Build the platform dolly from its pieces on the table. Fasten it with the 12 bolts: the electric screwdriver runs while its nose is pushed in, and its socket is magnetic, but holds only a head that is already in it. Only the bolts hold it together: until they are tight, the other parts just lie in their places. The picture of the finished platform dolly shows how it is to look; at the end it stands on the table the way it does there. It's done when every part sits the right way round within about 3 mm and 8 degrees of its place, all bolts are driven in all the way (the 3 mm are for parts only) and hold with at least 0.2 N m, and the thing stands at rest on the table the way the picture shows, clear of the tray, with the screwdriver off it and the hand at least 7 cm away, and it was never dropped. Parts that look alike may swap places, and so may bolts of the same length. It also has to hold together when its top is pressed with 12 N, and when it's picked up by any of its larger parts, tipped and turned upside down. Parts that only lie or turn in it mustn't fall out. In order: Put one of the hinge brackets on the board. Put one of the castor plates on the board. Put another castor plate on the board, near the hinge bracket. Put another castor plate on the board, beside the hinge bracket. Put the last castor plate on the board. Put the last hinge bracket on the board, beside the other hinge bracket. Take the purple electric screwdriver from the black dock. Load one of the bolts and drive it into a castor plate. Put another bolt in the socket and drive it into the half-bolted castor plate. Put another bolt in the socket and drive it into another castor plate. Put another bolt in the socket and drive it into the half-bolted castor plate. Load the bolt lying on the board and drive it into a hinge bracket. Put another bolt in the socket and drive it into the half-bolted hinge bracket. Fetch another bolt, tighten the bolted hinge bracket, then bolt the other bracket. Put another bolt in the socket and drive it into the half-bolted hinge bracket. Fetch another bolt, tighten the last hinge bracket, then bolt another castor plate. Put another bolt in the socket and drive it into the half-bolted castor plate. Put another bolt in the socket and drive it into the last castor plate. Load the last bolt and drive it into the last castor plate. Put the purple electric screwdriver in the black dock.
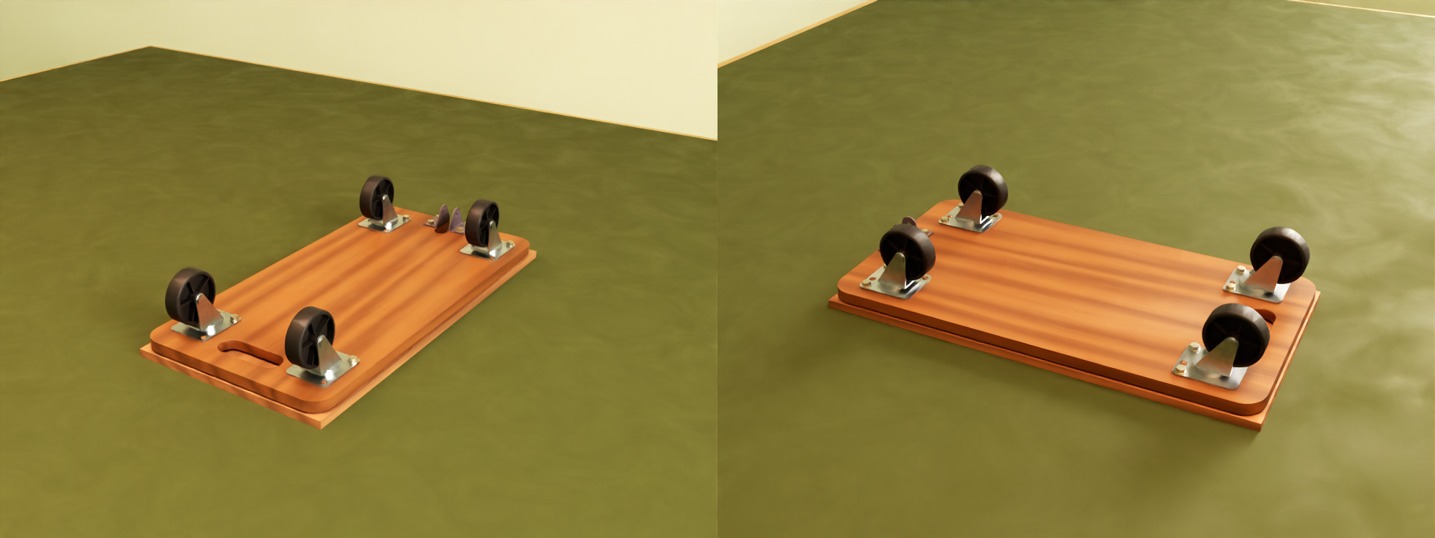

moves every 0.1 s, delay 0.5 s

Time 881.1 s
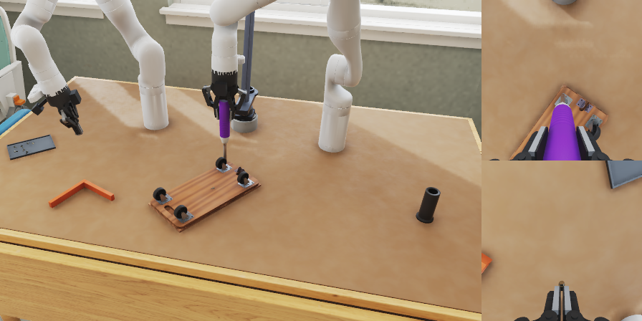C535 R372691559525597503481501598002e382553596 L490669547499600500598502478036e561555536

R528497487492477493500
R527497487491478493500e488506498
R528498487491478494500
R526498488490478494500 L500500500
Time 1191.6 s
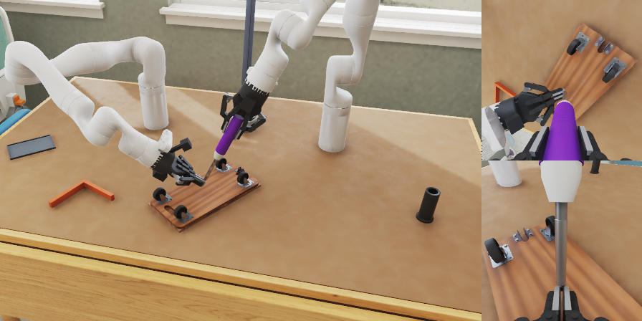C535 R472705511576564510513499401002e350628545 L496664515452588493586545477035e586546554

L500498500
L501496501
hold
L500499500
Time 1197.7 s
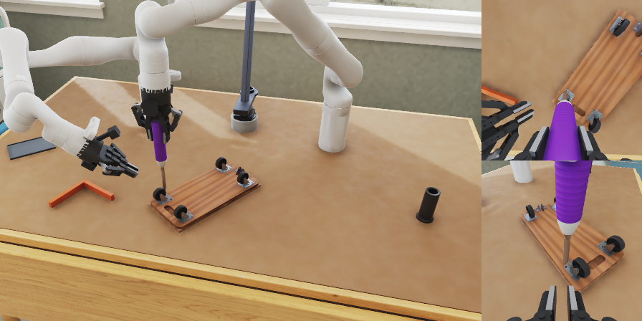C535 R425693507576564509513499401012e332626569 L447664508495600499597505478035e524575533

hold
hold
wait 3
L500500500
L501501499
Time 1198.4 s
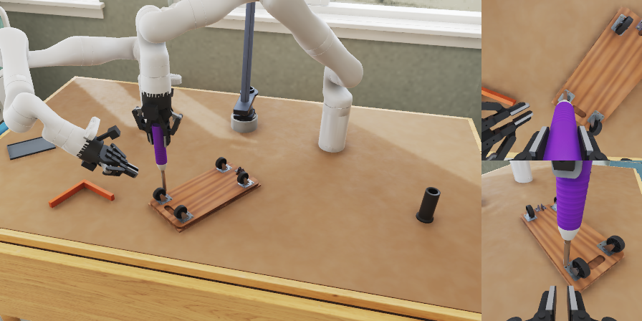C535 R425693507576564509513499401012e332626569 L447666507495600499598505478035e524575533

L501502499
L501502499
L500502500
L500501499
hold
L501499500
hold
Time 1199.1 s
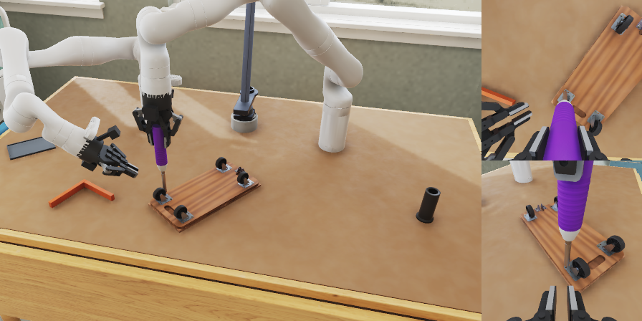C535 R425693507576564509513499401012e332626569 L447667507495600499597505478035e524575533

L500499502
hold
L499499501
hold
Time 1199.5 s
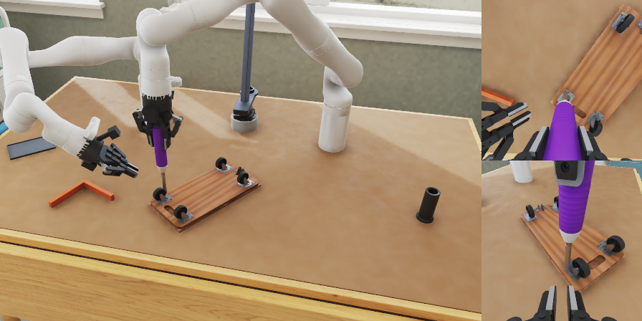C535 R425693507576564509513499401012e332626569 L447667507495600499597505478035e524576532

L500500499
L500501499
L501501499
L501502500
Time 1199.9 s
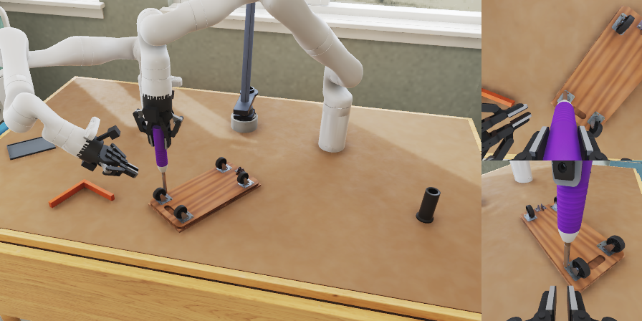C535 R425693507576564509513499401012e332626569 L447668507495600499598505478035e524575532

hold
L500502500
hold
hold
hold
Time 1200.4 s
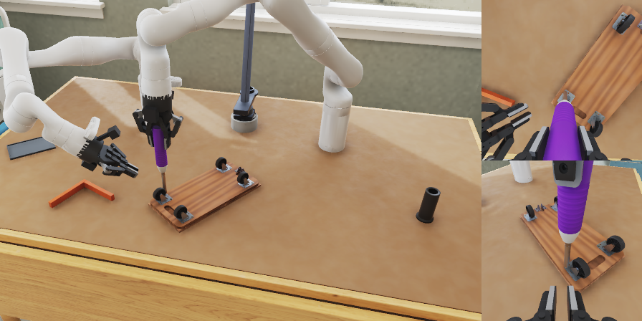C535 R425693507576564509513499401012e332626569 L447668507494600499597505478035e524576532

hold
hold
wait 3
L501500500
L501497500
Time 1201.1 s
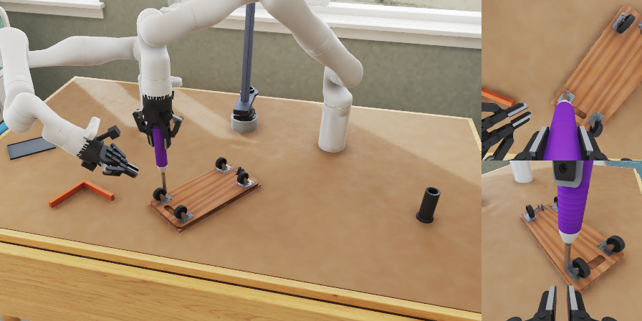C535 R425693507576564509513499401012e332626569 L447668507494600499597505478035e524576532

L501496500
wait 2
L500499500
L500500500
L501501500
hold
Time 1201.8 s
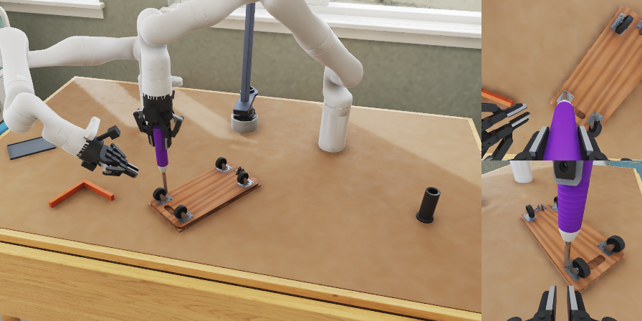C535 R425693507576564509513499401012e332626569 L447667507495600499598505478035e525575532

hold
L499500501
hold
L498500501
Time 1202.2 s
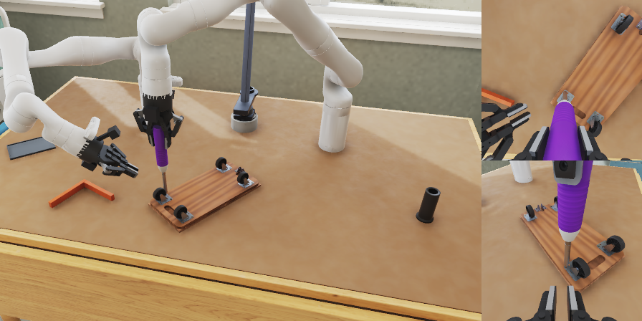C535 R425693507576564509513499401012e332626569 L447667507495600499597505478035e525575532

L499499499
L500499499
hold
L501500500
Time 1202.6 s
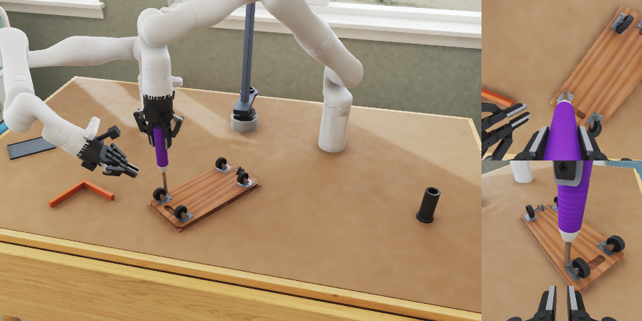C535 R425693507576564509513499401012e332626569 L447668507495600499598505478035e525575532

L501500500
hold
hold
L500499500
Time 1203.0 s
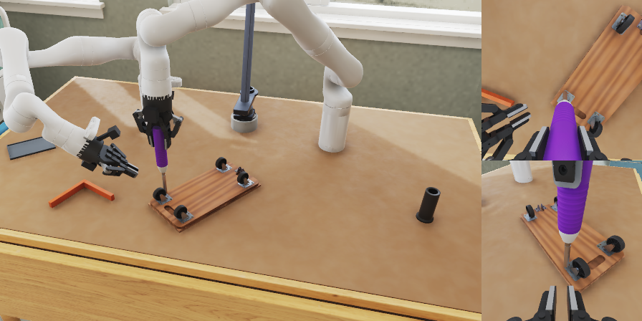C535 R425693507576564509513499401012e332626569 L447668507495600499597505478035e524576532

hold
hold
hold
hold
hold
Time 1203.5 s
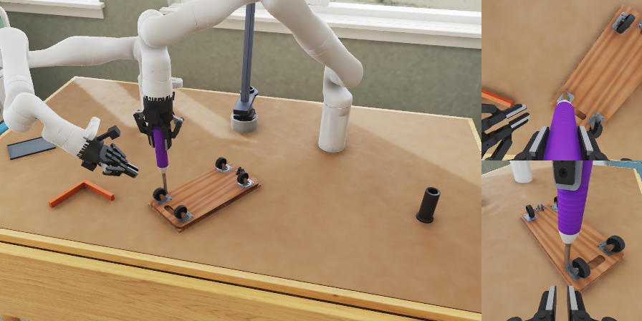C535 R425693507576564509513499401012e332626569 L447668507494600499598505478035e525575532

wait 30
R499500498
R497500494500499500500 L500500500
R493501487500497501500 L500502500
R489501477500494501500 L500503500
R487502470500491501500 L500504500
R490503468500489502500 L500505500
R495503468500488502500 L500506500
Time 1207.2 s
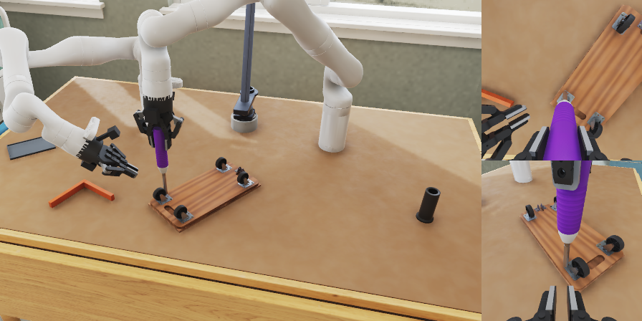C535 R425693506576564509513499401012e332626569 L447668507495600499597505478035e525575532

R502502471500487501500 L500506500
R511504476500485501500 L500506500
R523504485500484501500
R533503495501483500500
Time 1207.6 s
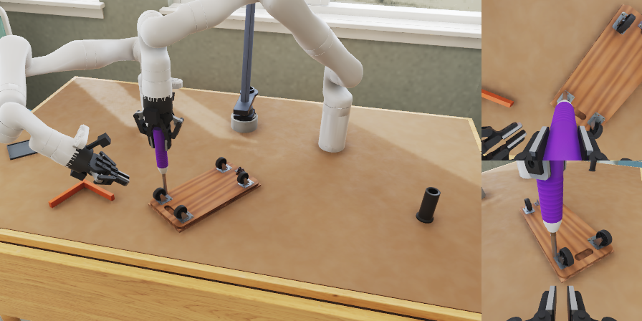C535 R420693494574565518525499403012e340630555 L447669507495600499598505478035e524576532

R539505503501486499500 L500506500
R542507509501488499500
R536510510501491499500e520509487 L500506500
R530514508501494499500
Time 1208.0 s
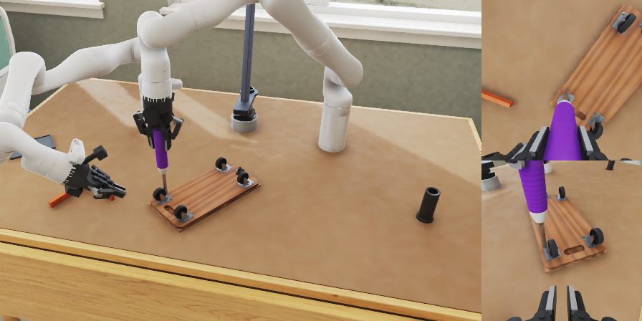C535 R422694485569566530541499409012e353633540 L447669507495600499598505478035e524576532

R520519503
R517521500 L500506500
R511521498
R508520499
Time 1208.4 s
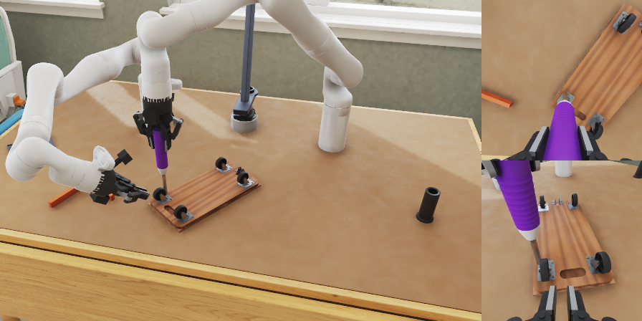C535 R438696486562564544558499419012e369636528 L447669507495600499598505478035e524576532

R505515499 L500506500
R502511499
R501508499
R500506500 L500506500
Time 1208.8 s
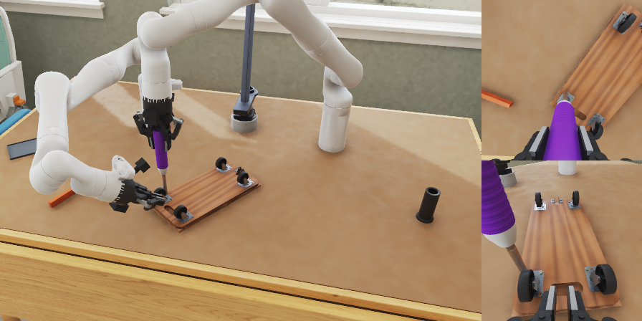C535 R447705487561564547561500421012e375643524 L447670507495600499598505478035e524576532

R500505500
L500506500
R500505500
L500506500
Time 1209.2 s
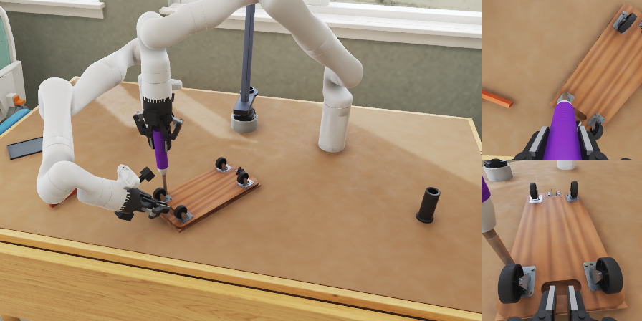C535 R448711487561564547561499421012e376646524 L447670507495600499598505478035e524576532

hold
L500506500
hold
L500506500
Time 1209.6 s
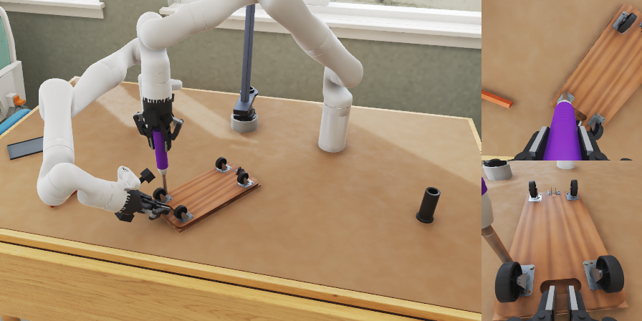C535 R448711487562563547561499421012e376646524 L447670507495600499598505478035e524576532

hold
hold
hold
hold
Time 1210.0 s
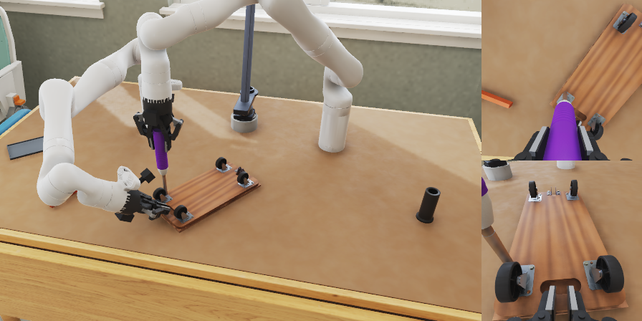C535 R448711487562563547561499421012e376646524 L447670507495600499598505478035e524576532

hold
hold
hold
hold
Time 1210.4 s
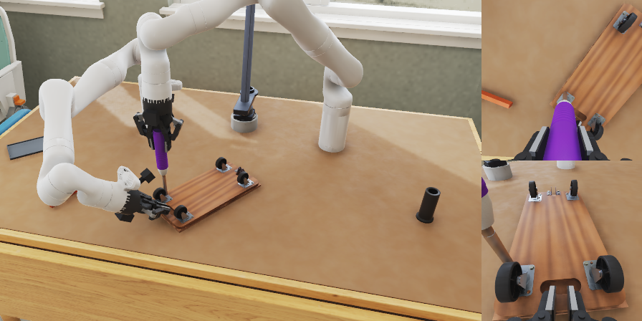C535 R448711487562563547561499421012e376646523 L447670507495600499598505478035e524576532

hold
hold
hold
hold
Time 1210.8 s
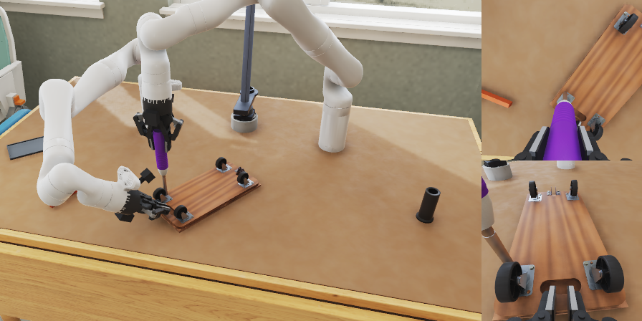C535 R448711487562563547561499421012e376646523 L447670507495600499598505479035e524576532

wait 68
L500504500
L500503500
L500500500
L500496500
L500491500
L500483499
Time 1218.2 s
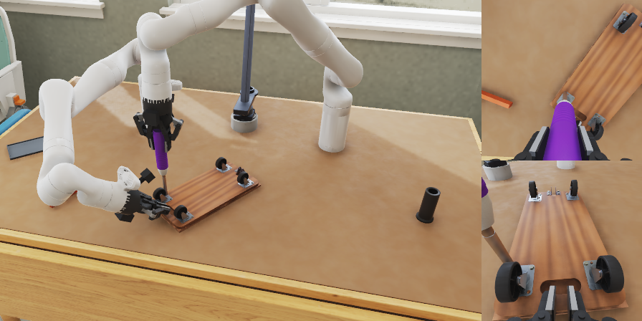C535 R448711487562563547561499421012e376646523 L447670507495600499598505478035e524576532

R500502500 L501473499
R500498500 L504470499500499499500
R500489500 L511471495500498499500
R499479500499500501518 L519473489500496500500e514487505
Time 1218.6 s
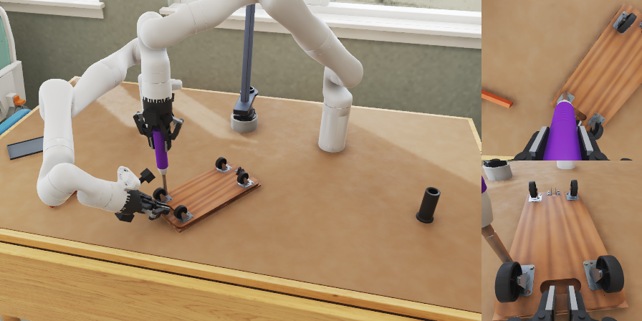C535 R448711487562563547561499421012e376646523 L447669507495600499598505478035e524576532

R495470502499501503500e492479505 L531482482500493500500
R491468506500503505500 L539490480500491500500
R484469511500505509500 L545494478500490499500
R479473516499508513500 L547494477500490500500
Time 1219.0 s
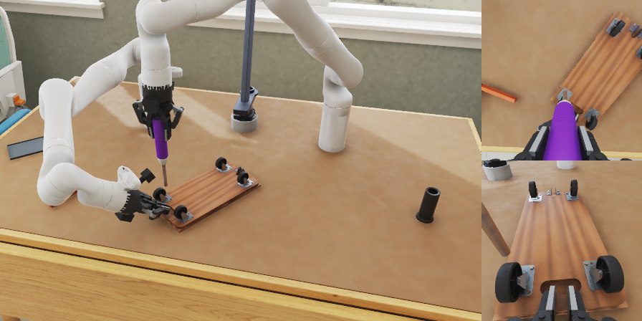C535 R449710487561563547561500421012e376646523 L448659507495600499598504479035e525574533

R473479521499510517500 L548494478501489500500
R468482523499512519500 L548495480501489499500
R467483524498513519500 L548494483500490499500
R466483524497514518500e483448539 L549494485500490499500
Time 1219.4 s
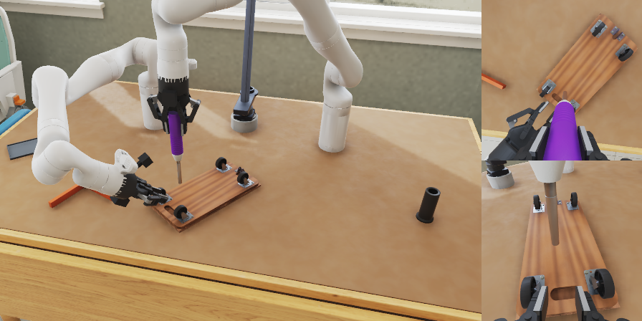C535 R446698489559567545558502419030e373638526 L462653499495600498599504490035e534567534

R467483524496514518500 L550495486500489500500
R466483524496515518500 L550496486500489499500
R467482524495515517500 L550494486500489499500
R466482524494516516500 L551493488501489499500
